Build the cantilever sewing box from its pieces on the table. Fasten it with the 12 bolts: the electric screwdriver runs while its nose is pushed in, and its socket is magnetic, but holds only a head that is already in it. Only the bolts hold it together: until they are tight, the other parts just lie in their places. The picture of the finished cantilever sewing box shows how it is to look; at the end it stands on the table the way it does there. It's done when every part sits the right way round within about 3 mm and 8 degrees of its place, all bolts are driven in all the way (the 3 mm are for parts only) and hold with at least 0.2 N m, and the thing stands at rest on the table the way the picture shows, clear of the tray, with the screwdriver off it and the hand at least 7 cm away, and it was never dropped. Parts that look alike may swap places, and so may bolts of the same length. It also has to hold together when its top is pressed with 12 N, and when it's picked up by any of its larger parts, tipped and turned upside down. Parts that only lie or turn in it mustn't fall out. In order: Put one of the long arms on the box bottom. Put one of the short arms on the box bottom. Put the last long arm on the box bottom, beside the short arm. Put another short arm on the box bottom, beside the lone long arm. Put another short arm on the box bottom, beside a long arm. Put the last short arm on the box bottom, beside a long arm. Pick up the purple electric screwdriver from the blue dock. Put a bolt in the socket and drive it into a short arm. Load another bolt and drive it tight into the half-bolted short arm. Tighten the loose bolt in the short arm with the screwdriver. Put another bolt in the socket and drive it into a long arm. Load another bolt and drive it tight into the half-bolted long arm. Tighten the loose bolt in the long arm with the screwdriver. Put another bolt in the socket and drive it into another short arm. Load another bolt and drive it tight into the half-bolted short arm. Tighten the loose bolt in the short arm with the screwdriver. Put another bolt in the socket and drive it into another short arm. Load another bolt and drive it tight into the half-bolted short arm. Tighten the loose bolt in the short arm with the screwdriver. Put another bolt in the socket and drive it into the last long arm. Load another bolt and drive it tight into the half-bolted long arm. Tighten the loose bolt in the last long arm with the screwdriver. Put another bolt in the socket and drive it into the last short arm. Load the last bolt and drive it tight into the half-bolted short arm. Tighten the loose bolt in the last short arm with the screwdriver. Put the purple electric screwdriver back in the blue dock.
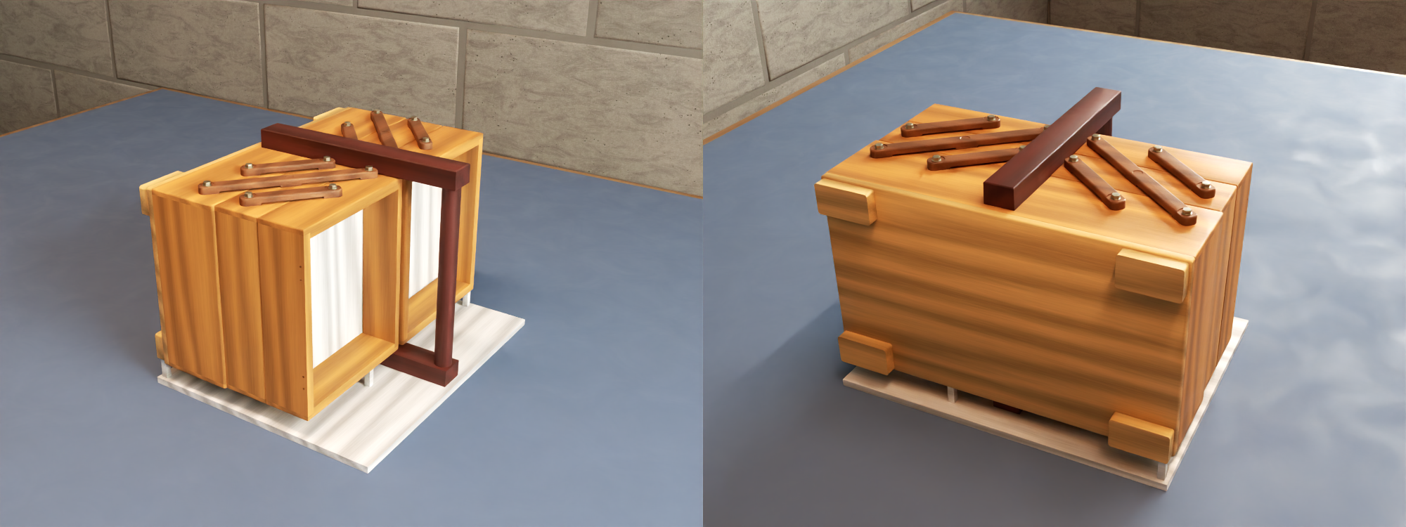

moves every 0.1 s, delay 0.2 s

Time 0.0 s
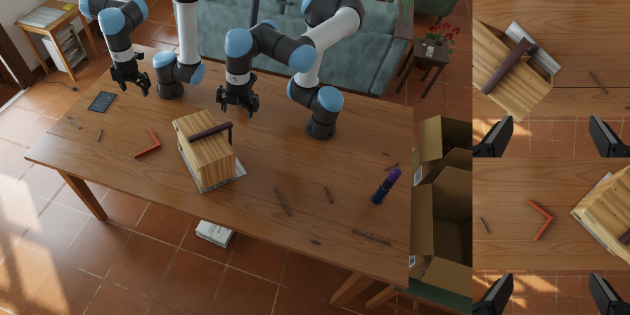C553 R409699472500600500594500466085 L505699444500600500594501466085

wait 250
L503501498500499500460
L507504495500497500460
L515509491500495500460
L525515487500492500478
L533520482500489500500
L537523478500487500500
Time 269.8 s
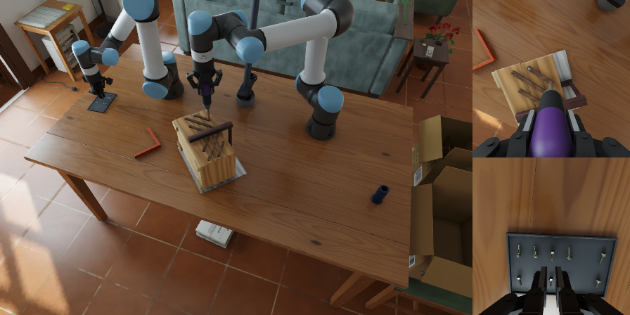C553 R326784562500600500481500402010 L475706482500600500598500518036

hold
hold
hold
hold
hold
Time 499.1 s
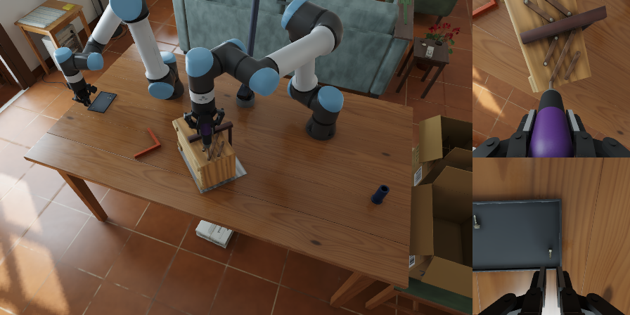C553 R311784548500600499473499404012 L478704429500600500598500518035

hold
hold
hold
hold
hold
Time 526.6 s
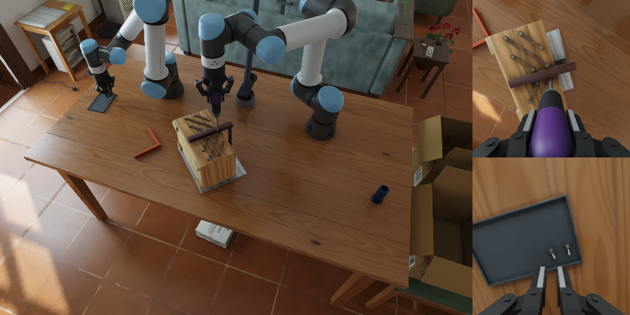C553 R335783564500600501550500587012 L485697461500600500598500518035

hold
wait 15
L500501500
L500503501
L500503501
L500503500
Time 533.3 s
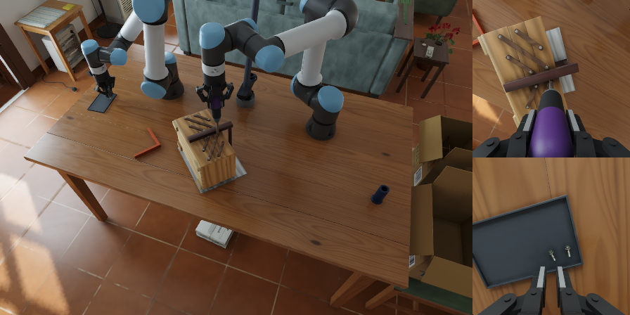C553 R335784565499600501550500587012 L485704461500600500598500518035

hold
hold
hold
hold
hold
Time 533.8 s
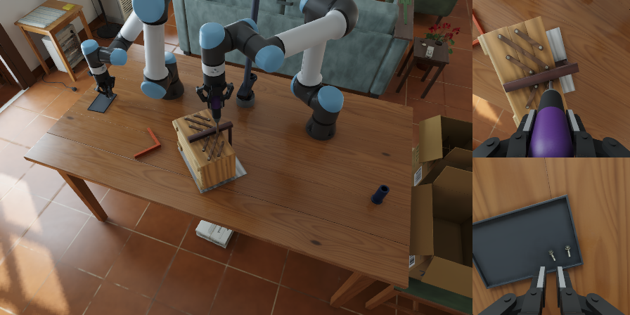C553 R335784565499600501550500587012 L485704461500600500598500518035

hold
hold
hold
hold
hold
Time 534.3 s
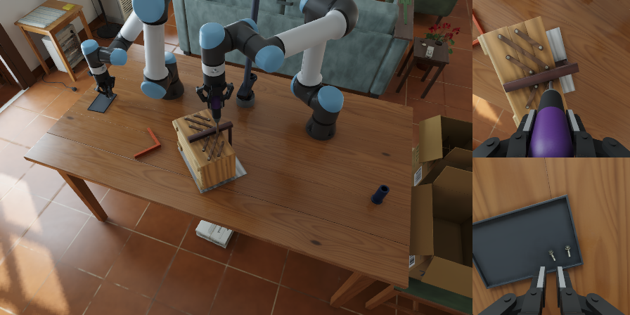C553 R335784565499600501550500587012 L485704461500600500598500518035

L500503500
L500504500
hold
hold
L500504500
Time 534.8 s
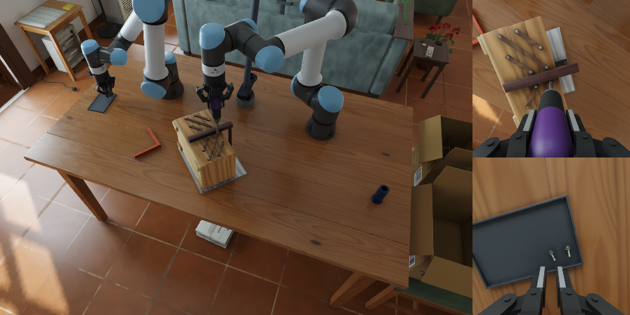C553 R335784565499600501550500587012 L485705461500600500598500518035

hold
hold
hold
L500504500
hold
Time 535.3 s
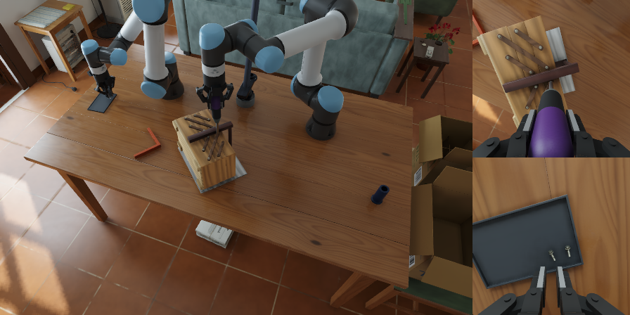C553 R335784565499600501550500587012 L485705461500600500598500518035

L500504500
hold
L500504500
hold
L500504500
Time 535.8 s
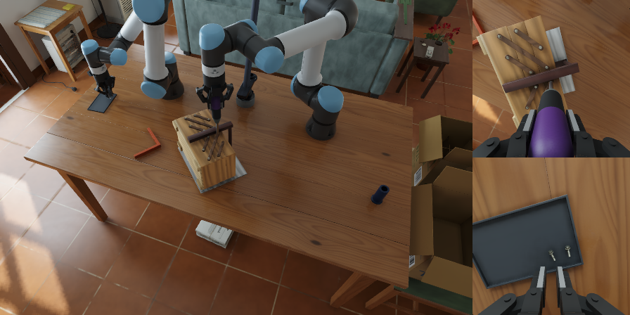C553 R335784565499600501550500587012 L485705461500600500598500518035

hold
L500505500
hold
hold
hold
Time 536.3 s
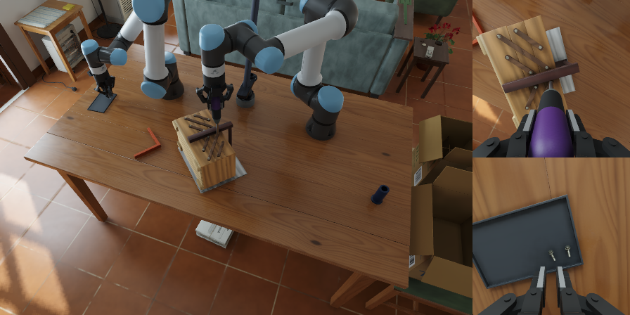C553 R335784565499600501550500587012 L485705461500600500598500518035

hold
hold
hold
hold
L500505500
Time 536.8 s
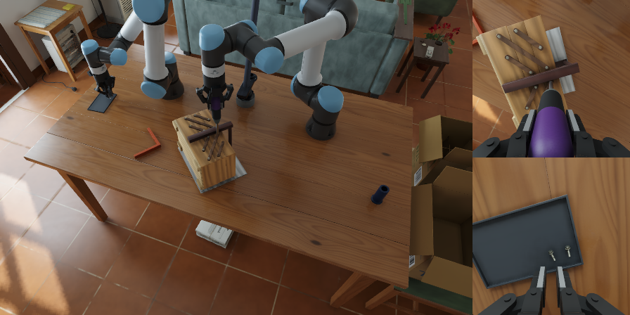C553 R335784565499600501550500587012 L485705461500600500598500518035

hold
hold
hold
hold
hold
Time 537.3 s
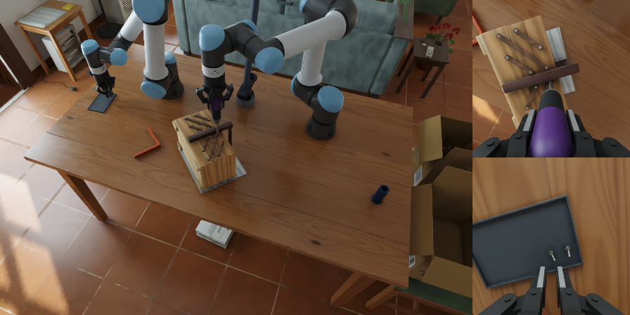C553 R335784565499600501550500587012 L485706461500600500598500518035

hold
hold
hold
hold
hold
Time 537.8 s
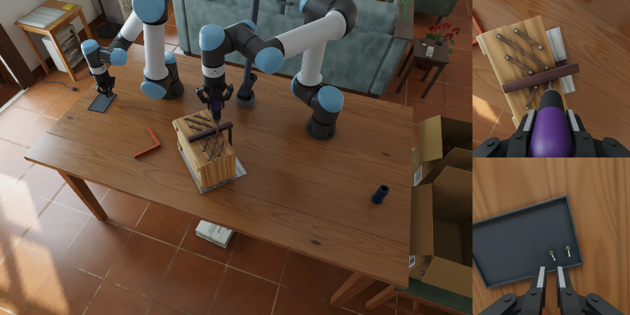C553 R335784565499600501550500587012 L485706461500600500598500518035

hold
hold
hold
hold
L500503500
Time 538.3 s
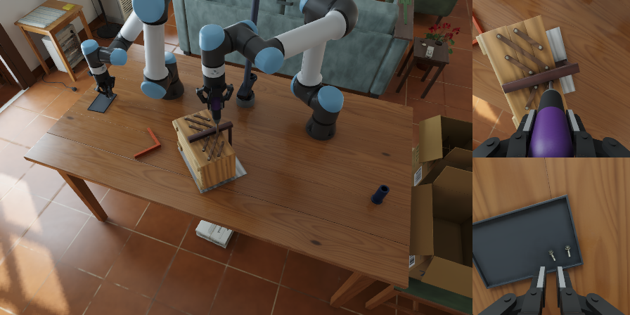C553 R335784565499600501550500587012 L485706461500600500598500518035

L501501500
L501498500
L500493500
L499489499
L498482493
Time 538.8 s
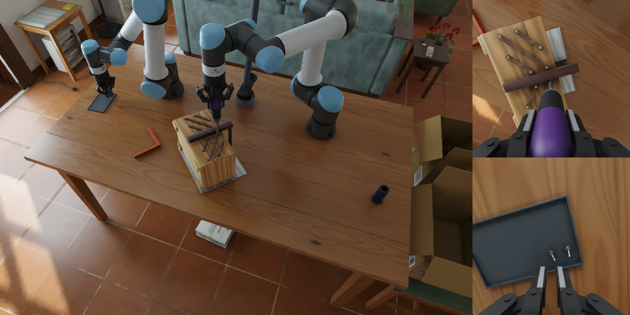C553 R335784565499600501550500587012 L485705461500600500598500518035

L497483484
L495488474
L493494467
L491500463
L490504462
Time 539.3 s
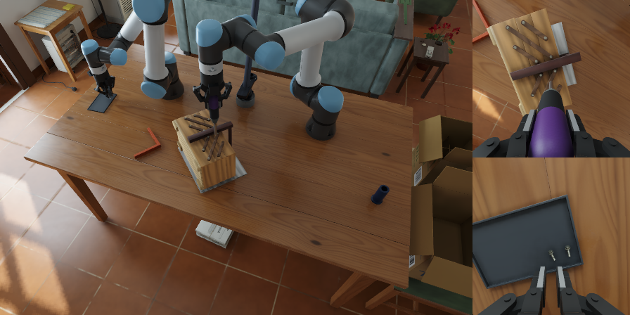C553 R335784565499600501550500587012 L483698453500600500598500518035

L490505464
L492503470
L495502478
L497502484
L498501490
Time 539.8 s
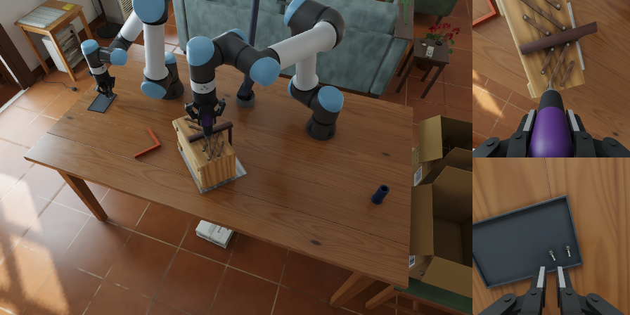C553 R335784565499600501550500587012 L479700434500600500598500518035

L499501494
hold
hold
L500498500
hold
hold
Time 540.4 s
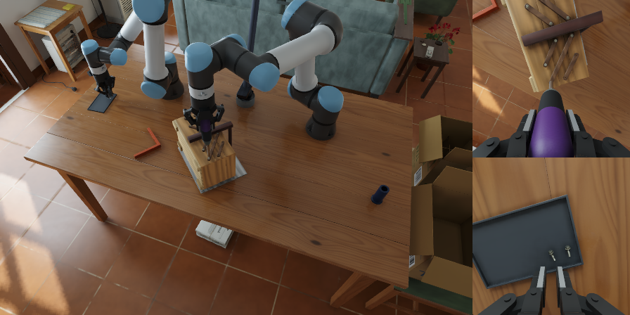C553 R335784565499600501550500587012 L478701430500600500598500518035

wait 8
L500500499
L500502497
L500506497
L500508498
L500508499
L500507500
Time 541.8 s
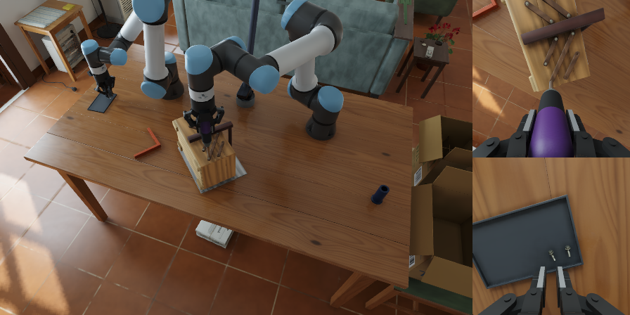C553 R335784565499600501550500587012 L478703429500600500598500518035

L500507500
hold
L500504500
hold
hold
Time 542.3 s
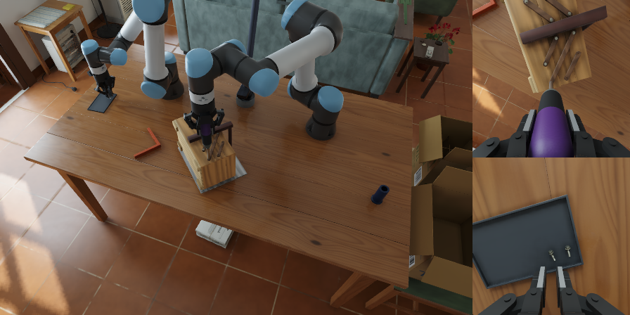C553 R335784565499600501550500587012 L478705429500600500598500518035

L500504500
L500505500
hold
hold
hold
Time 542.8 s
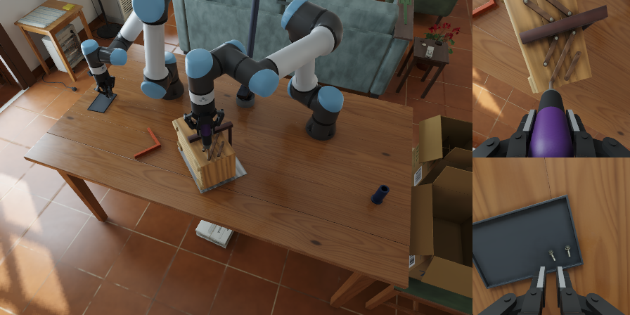C553 R335784565499600501550500587012 L478705429500600500598500518035

L500504500
L500505500
hold
hold
hold
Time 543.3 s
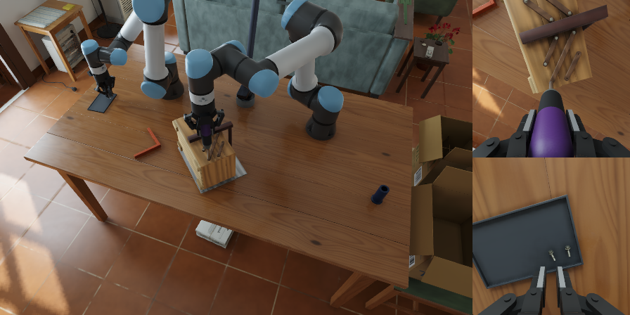C553 R335784565499600501550500587012 L478706429500600500598500518035

hold
R499501500
R498502501500501500500
R497502502 L500505500
R496502502500501500500
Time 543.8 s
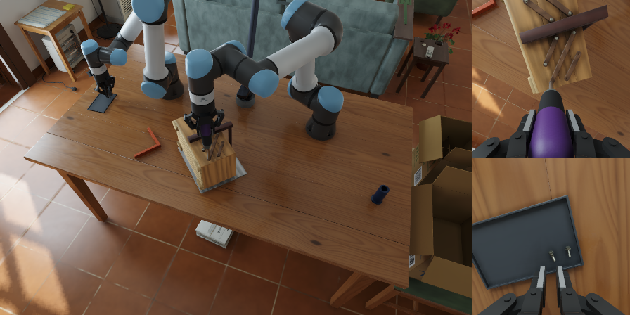C553 R335784565499600501550500587012 L478706429500600500598500518035

R496503502500501499500
R496503502500501499500
R497503502500501500500
R498504501
R499505501
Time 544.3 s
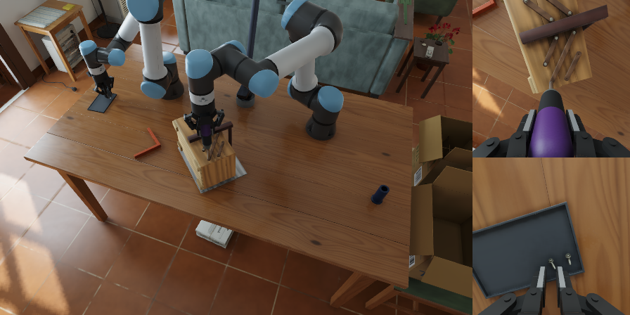C553 R333786566500600501552499585012 L478706429500600500598500518035

R500505500
R500505500
R500504500500500500495
R500503500
R500500500
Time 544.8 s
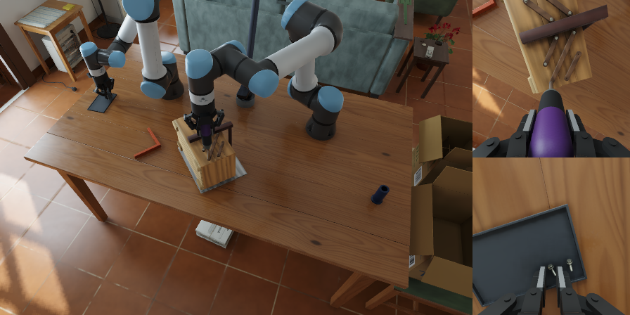C553 R333788566500600500552499585012 L478706429500600500598500518035

hold
hold
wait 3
R499501500
R498501500
R498501499
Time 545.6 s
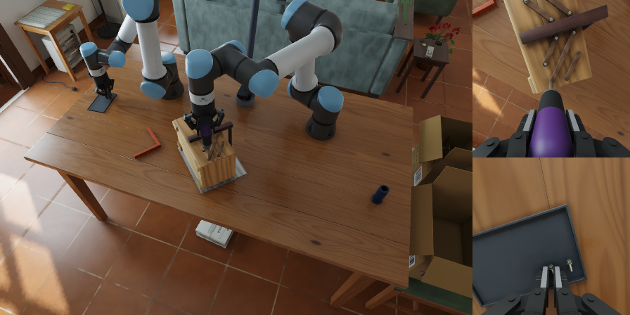C553 R333788566500600500552499585005 L478706429500600500598500518035

R498501500
hold
hold
R499501500500500500504
R499499500
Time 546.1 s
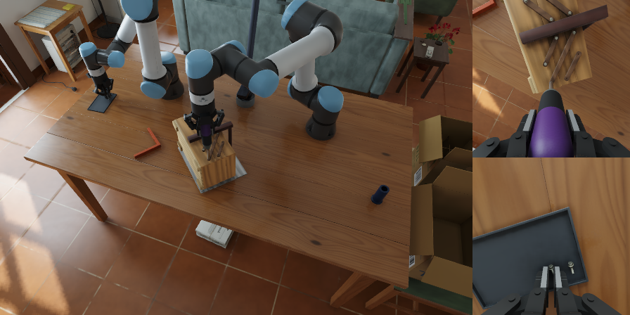C553 R332788566500600500552499585005 L478706429500600500598500518035

R500497500
R502495498
R504495497
R504495497
hold
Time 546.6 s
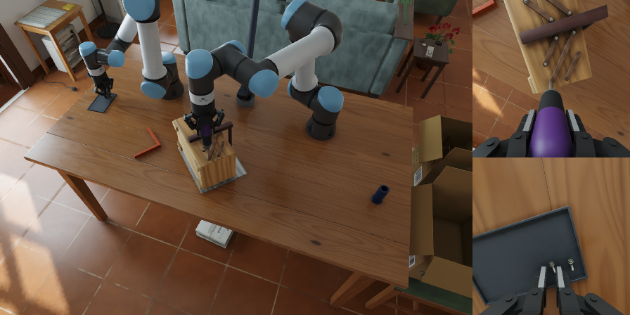C553 R332787566500600500552499585010 L478706429500600500598500518035

R501499499
hold
hold
hold
hold
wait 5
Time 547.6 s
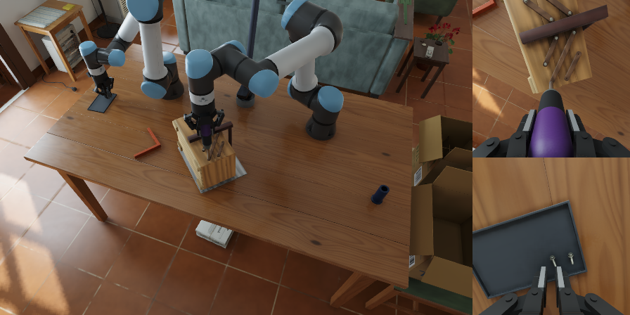C553 R333786565500600500552499585010 L478706429500600500598500518035

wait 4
R500500501500498500500
R500500502500493500500
R500500503500489500500
R500501504500488500500
R500502503500490500500
R500503501
R500504500
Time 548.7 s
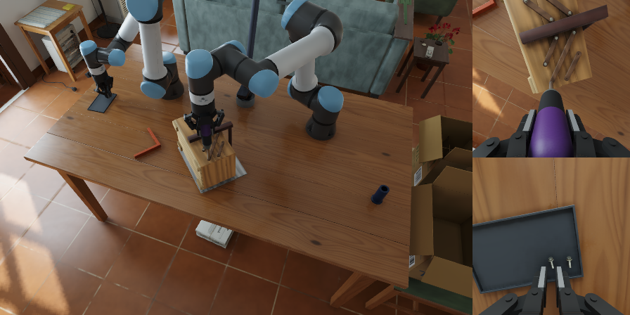C553 R333786566500600500540500592010 L478706429500600500598500518035

R500505500
R500505500
R500505500
R500504500
R500504500
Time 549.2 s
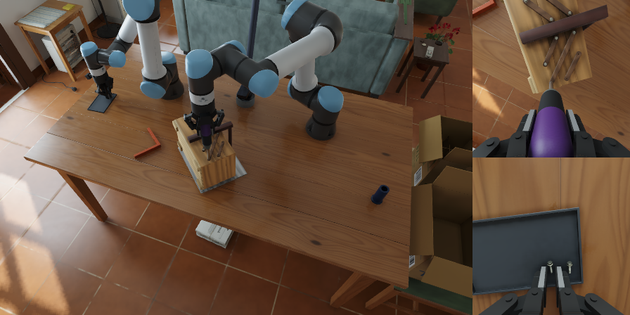C553 R333788567500600500536499593010 L478706429500600500598500518035

R500500500500500500490
hold
hold
hold
hold
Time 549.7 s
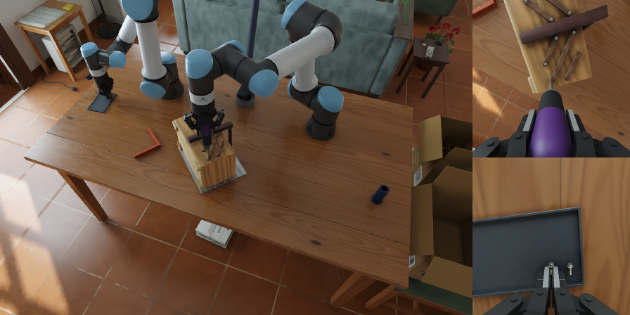C553 R333789566500600500536500593002 L478706429500600500598500518035

hold
hold
hold
hold
hold
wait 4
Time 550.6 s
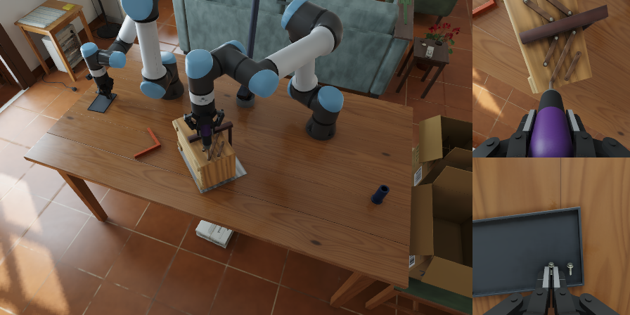C553 R333789566500600500536499593002 L478706429500600500598500518035

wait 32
R500499499 L500504500
R502496498 L500502500
R505493495502502500500 L500499500
R510490489504505500500 L500494499
R516487483507507500500 L496489500
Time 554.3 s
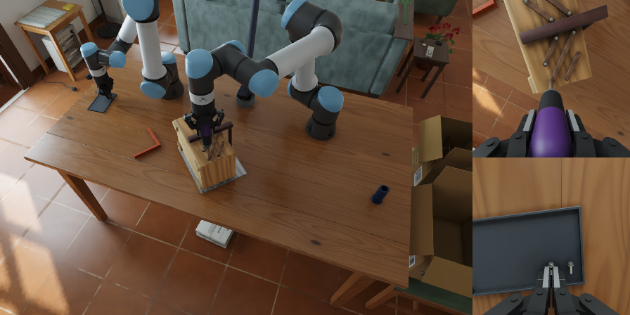C553 R333788566500600500536499593002 L478705429500600500598500518035

R521487478510510500500 L486484501
R524489473512512500500 L475484504
R525492470512512500500 L465488507
R527494468513513500500 L457491508
R527495468513513499500 L454498508
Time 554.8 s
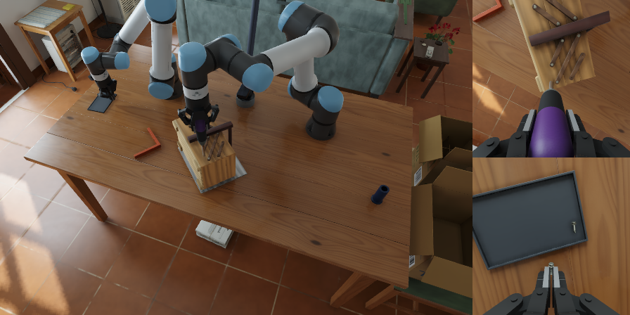C553 R343782556501599516550486585002 L472700430500600500598500518035

R527496468512513499500 L456507507
R526496468512514499500 L463516506
R526496468512514499500 L473523504
R527496468513514499500 L484528502
R527496468512514499500 L492527501
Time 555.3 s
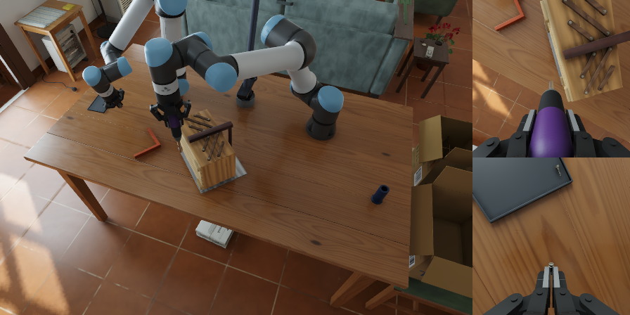C553 R357779538506592538569469565002 L449701434501600500598499518035

R526496467512513499500 L497521500
R526496467513513499500 L499514500
R527496467513514499500 L501509500
R527496468512515499500 L501505500
R527495470512514499500
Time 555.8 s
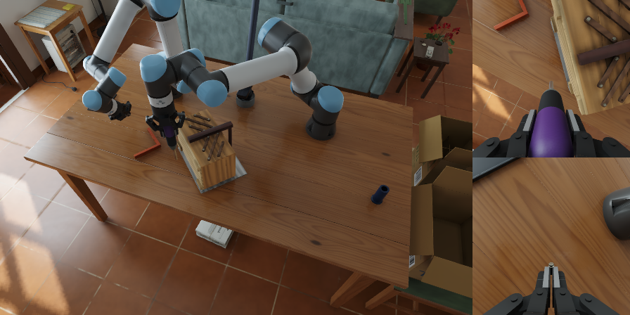C553 R372776520516580557582457537002 L444714435500600500598500518035

R528496470513514499500
R529497467513515499500
R530497466513515499500
R530496465513514499500
R529496465513514499500
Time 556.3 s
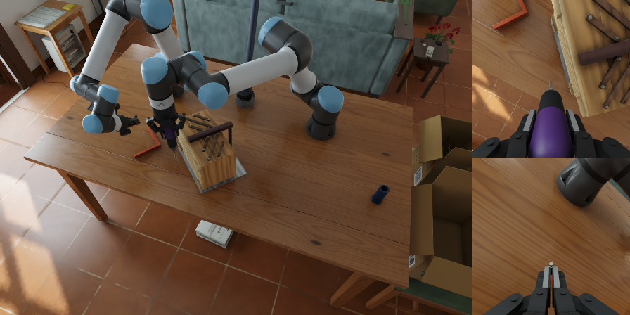C553 R388774503532566568588453504002 L444716435500600500598500518035

R527495465514515499500
R525494465513515499500
R525495464513515499500
R526496464513515499500
R526495465514515499500
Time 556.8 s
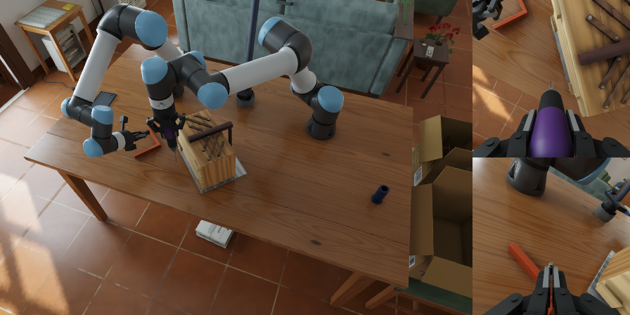C553 R403770484549549572586457471002 L444716435500600500598500518035

R526494466514515499500
R526495467513515499500
R527495466513515499500
R527495465513515499500
R528496465513515499500
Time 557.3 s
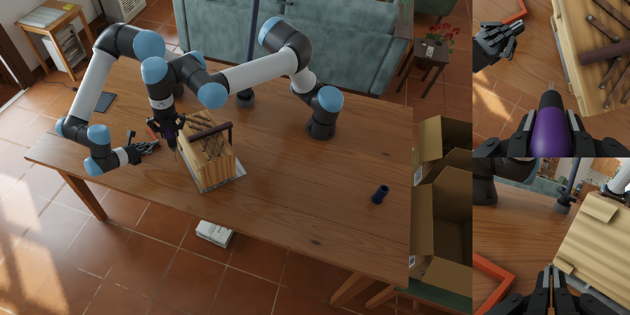C553 R418767465567532567575469441002 L444716435500600500598500518035

R528498465513515499500
R526499466513514499500
R525498468512513499500
R522498471510512499500
R518498475508511500500
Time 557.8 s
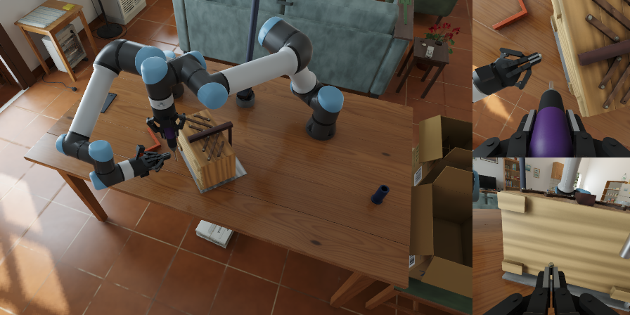C553 R433765447582518555557487419002 L444716435500600500598500518035

R513498481507509500500
R508499487504506499500
R504500493502504499500
R502500497
hold
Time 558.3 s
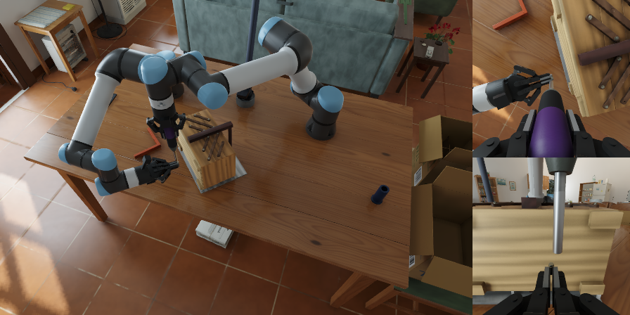C553 R442763435589511543544499410002 L444716435500600500598500518035

hold
hold
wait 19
L502503501
L504509502
L503511501
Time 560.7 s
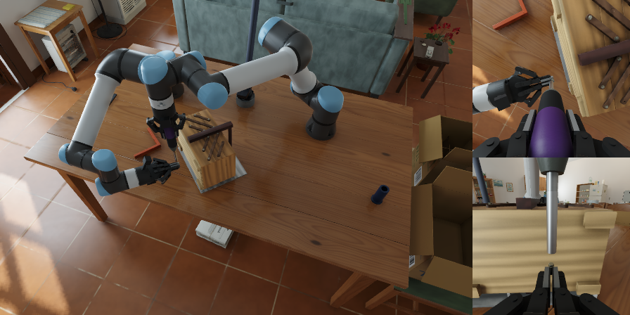C553 R443764434590510542542500409002 L444716435500600500598500518035

R500499500 L501507500
L500504500
L500503500
L500504500
L500504500
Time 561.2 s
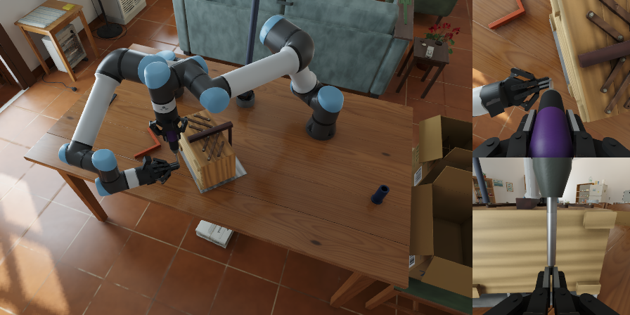C553 R443764434590510542542500409002 L445720435500600500598500518035

L500504500
hold
L500504500
L500504500
L500504500
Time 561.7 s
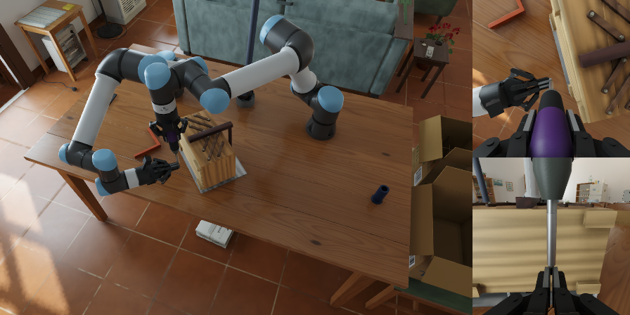C553 R443764434590511542542499409002 L445721435500600500598500518035

hold
hold
hold
L500502500
L500500500
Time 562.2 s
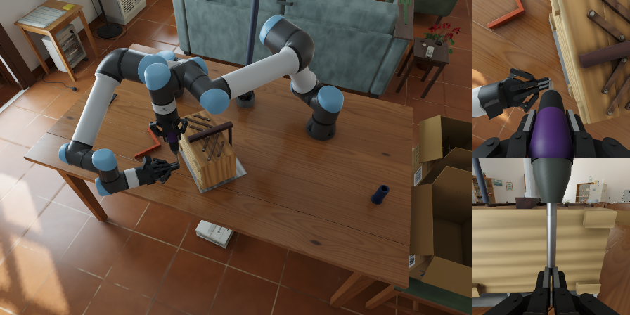C553 R443764434590511542542500409002 L445722435500600500598500518035

L500499500
L500500500
L500500500
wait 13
R500500500500500500514
R500500500500500500506
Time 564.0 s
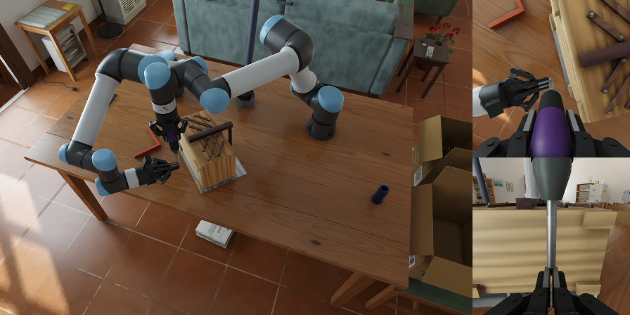C553 R443763434590510542542500409002 L445721435500600500598500518035

hold
hold
hold
R498500500 L500497500
R494500500 L500495500
